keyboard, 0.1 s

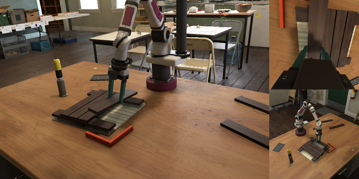R -110 421 925, -20 98 1, -82 -17 55, 47. Camera 506, -3 38 92, 100 7 0

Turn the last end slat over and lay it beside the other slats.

> a3 f7 w1 i1 q1 l1 x10
